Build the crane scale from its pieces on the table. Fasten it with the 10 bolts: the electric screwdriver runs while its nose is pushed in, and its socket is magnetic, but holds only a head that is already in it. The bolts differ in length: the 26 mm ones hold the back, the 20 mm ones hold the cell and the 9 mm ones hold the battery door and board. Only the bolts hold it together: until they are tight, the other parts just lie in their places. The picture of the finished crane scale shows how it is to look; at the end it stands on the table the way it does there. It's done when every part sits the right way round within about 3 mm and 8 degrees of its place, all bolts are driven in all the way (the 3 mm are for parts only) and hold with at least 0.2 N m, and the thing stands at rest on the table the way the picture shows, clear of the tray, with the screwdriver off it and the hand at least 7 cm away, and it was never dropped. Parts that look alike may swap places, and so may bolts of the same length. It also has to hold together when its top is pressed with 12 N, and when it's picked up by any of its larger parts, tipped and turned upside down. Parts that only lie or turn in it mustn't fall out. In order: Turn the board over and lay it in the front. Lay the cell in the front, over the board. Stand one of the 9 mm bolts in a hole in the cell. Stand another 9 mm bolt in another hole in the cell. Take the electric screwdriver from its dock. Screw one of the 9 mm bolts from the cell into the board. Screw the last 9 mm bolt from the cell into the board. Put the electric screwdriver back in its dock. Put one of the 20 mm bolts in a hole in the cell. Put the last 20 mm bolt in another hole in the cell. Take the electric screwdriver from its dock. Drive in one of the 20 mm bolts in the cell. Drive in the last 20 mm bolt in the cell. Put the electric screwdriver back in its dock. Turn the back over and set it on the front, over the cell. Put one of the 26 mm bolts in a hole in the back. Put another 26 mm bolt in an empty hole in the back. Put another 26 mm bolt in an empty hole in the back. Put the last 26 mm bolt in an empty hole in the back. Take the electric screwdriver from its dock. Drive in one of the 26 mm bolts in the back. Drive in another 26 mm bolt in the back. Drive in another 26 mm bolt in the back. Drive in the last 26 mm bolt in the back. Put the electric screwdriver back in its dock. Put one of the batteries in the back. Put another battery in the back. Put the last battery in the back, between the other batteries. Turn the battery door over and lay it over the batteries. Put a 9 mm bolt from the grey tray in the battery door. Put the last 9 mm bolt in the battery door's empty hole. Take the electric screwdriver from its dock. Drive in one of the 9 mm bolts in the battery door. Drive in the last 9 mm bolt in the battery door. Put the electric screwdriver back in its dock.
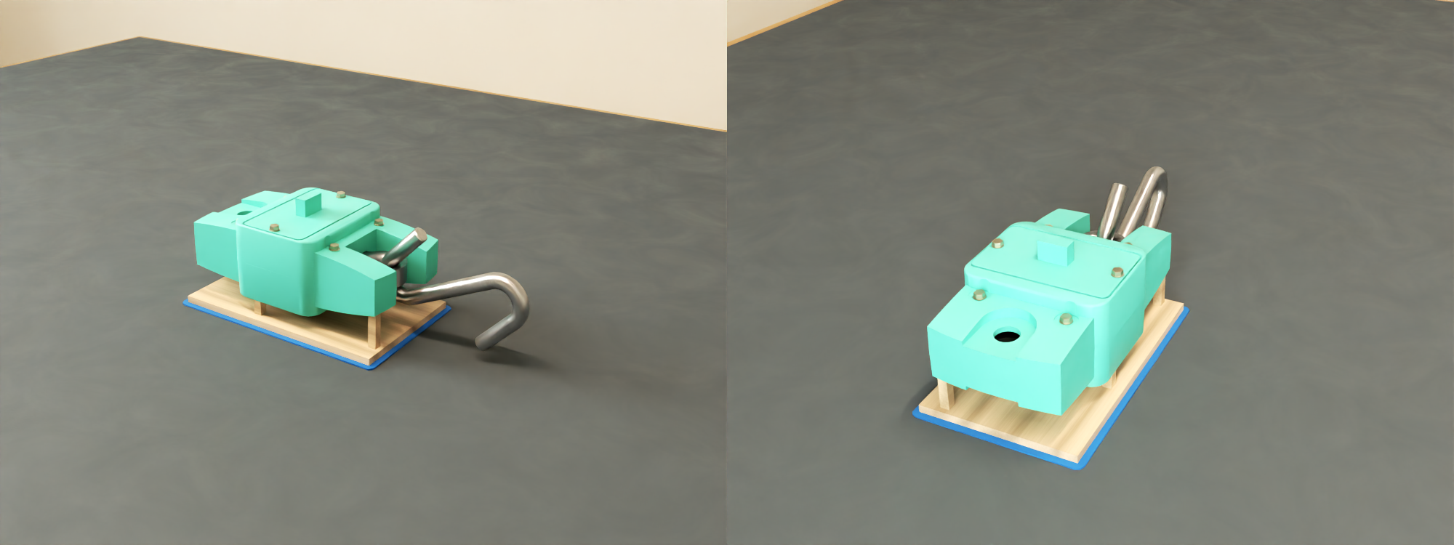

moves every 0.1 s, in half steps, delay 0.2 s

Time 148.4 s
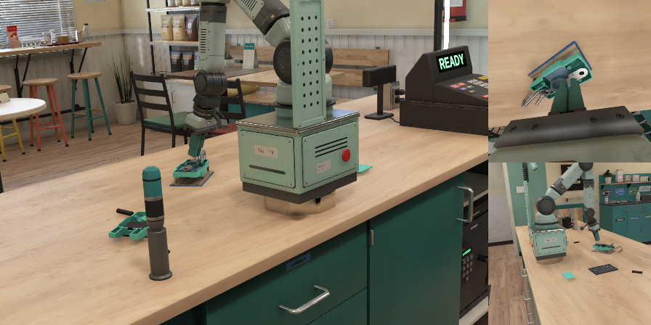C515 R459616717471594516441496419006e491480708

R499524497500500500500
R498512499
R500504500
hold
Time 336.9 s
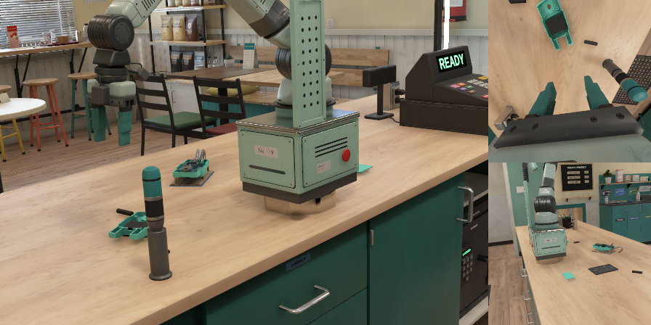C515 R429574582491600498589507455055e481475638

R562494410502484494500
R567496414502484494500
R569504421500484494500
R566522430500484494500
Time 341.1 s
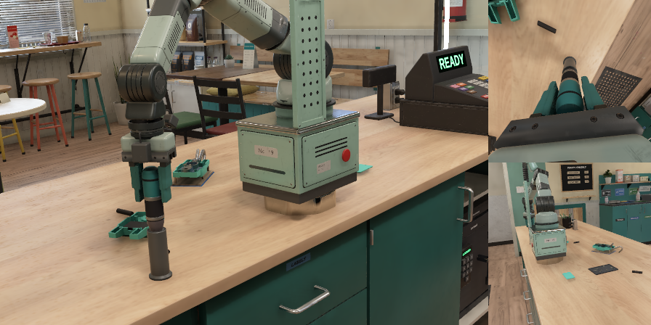C515 R453597551500600500597500475045e478492612

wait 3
R500494500
R499482502
R499458502
R498430499
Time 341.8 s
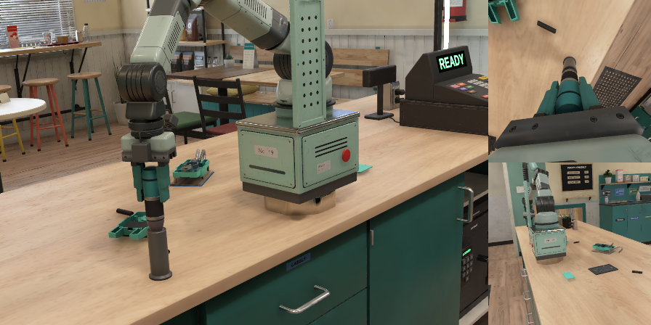C515 R453596551500600500597500475037e478492612

R498408499
R499396502
R499400515500502500500
R495412538500510500500
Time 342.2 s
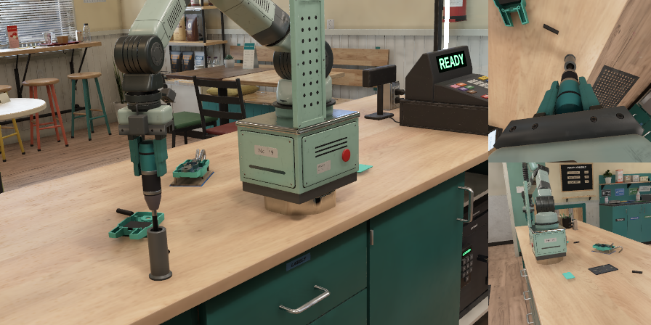C515 R452581551500600500597500475037e481485616

R493434566500518500500
R491458590500524500500
R492476604501528498500
R495486609501530498500
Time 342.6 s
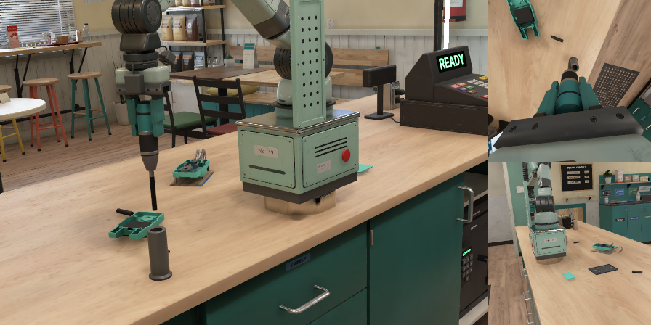C515 R451564561500600500594500466037e487475625

R497492607500530500500
R496492611502530501500
R496492611502528501500
R498496610500528500500
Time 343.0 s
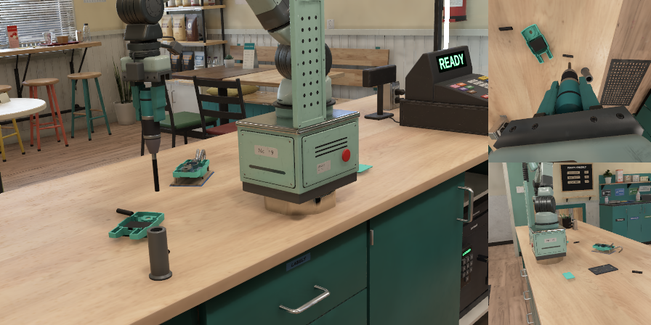C515 R450562584500600500584499446037e494465639

R499498608501530498500
R499498608503530499500
R499500608502528501500
R502502611500528500500
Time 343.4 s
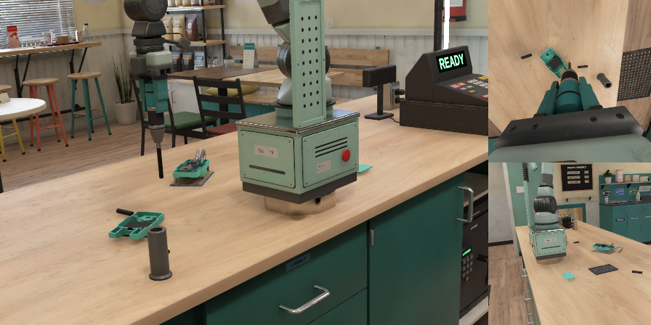C515 R450562605501600500573499431037e502459649

R505502610500530500500
R505502608500528500500
R505502610500528500500
R507502611503530499500
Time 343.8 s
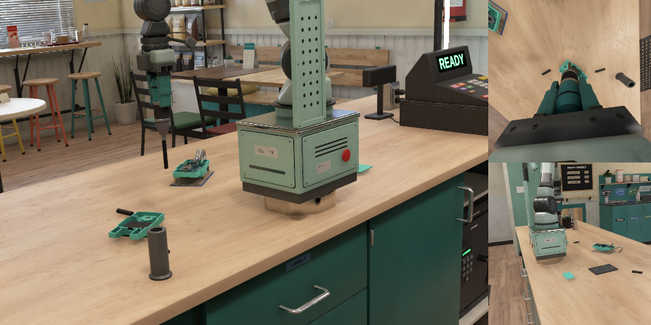C515 R450562632500600500554500416037e509456656

R505504610503530499500
R505506608500530500500
R505508608500530500500
R509510610500528500500
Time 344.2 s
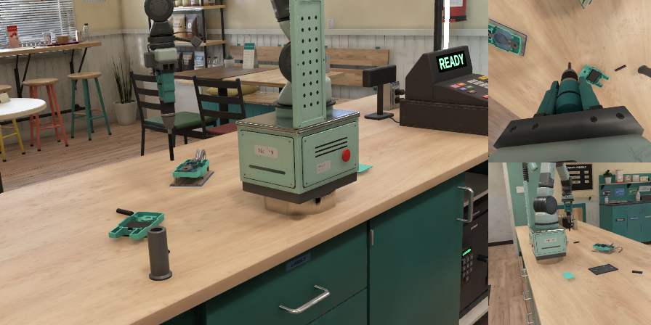C515 R451564655501600500534500406037e514454661

R511512610502528501500
R511512610502530501500
R510512608500530500500
R509516605500530500500
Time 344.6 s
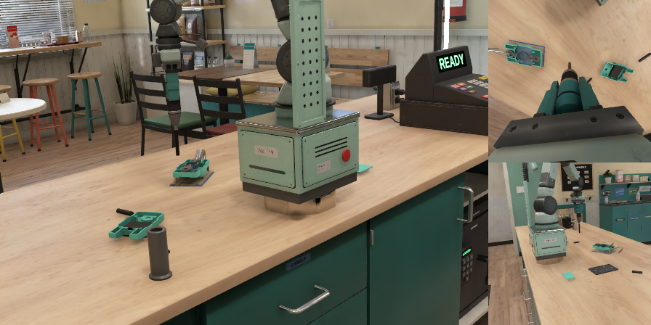C515 R452566676500600500516500401037e513454667

R509520603500530500500
R510522595502526501500
R510524584502524501500
R509530574500522500500
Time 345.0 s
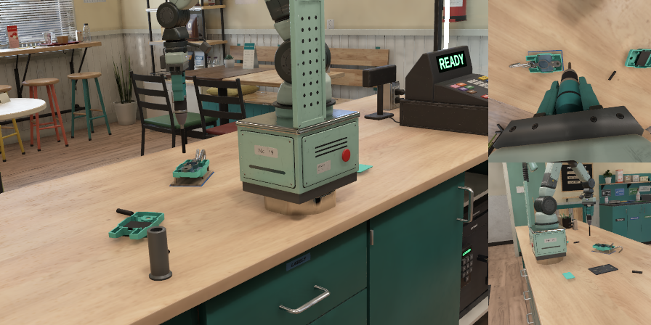C515 R454571701500600499491499400037e509457675

R505532555500516500500
R503534533500510500500
R500530517
R501520504
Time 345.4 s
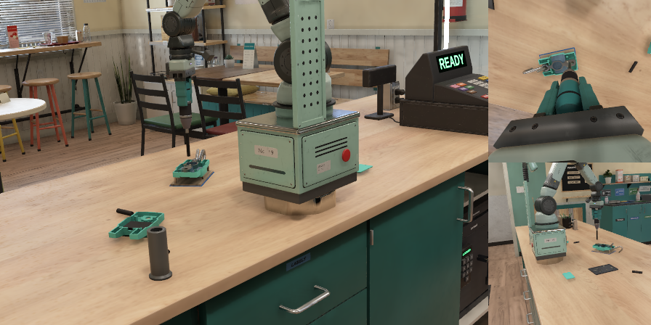C515 R456578716500600499477499403037e504461683

R500510500
hold
hold
hold
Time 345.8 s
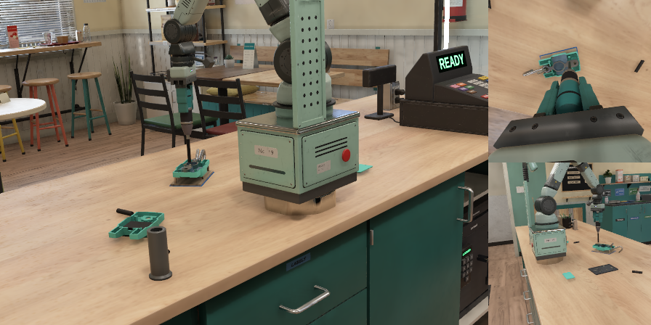C515 R456582717500600499476499403037e501463685

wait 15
R500500500
hold
R502502501
R502502501
R500502500
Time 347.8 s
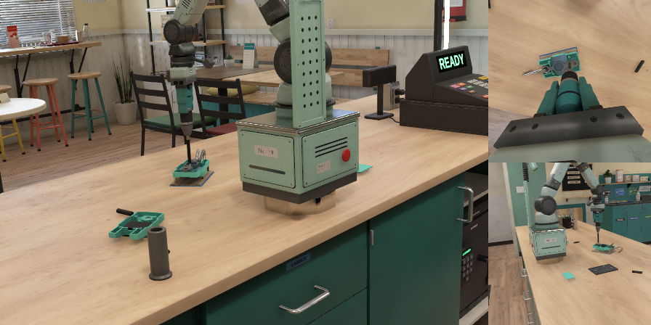C515 R456582717500600499476499403037e501463685

R497502501
hold
R498500499
R501498498
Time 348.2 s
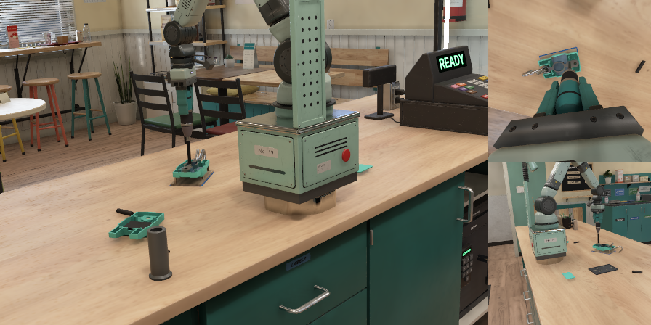C515 R456583717500600499476499403037e500463686

R503498497
hold
R502498501
hold
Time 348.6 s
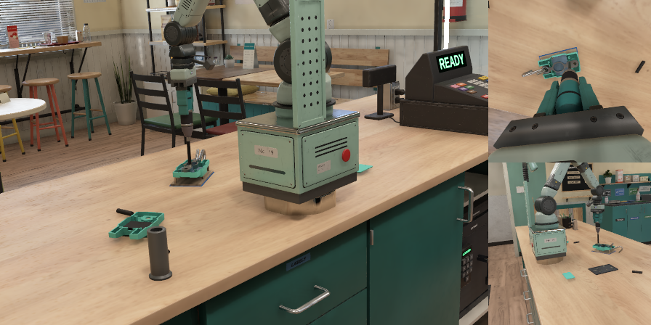C515 R456584717500600499476499403037e500463686

R501500503
R499500502
R497500501
R496500499
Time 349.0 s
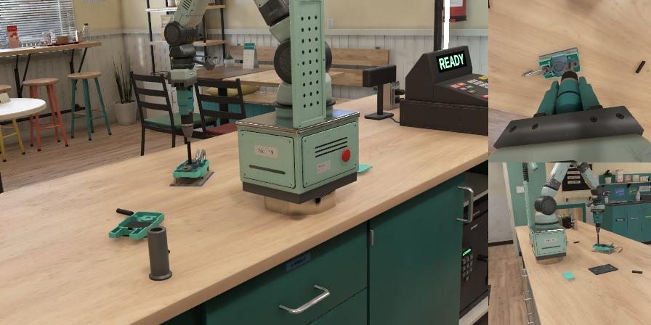C515 R456584717500600499476499403037e500463686

R497500497
R499500497
R501502498
R503504499
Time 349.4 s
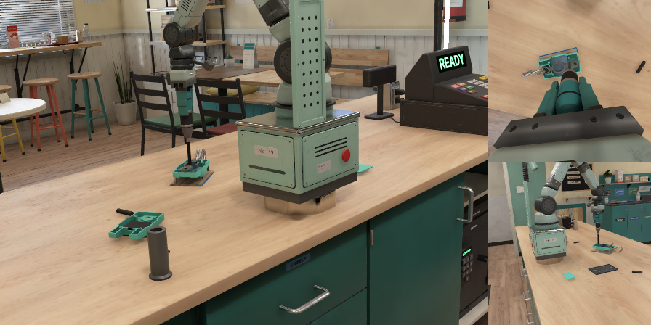C515 R456584717501600500476500403037e499464686

R503506499
R500506500
R500506500
hold
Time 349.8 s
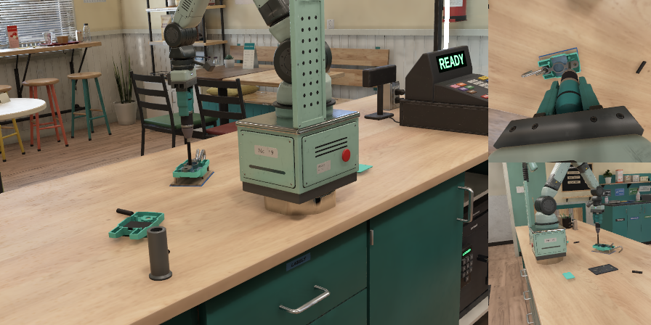C515 R456585717500600500476500403037e500464686

R500506500
hold
hold
hold
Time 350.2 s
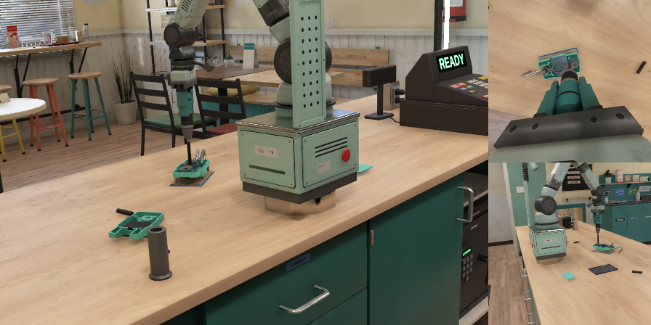C515 R456585717500600499476500403037e499464686

R500506500
hold
hold
hold
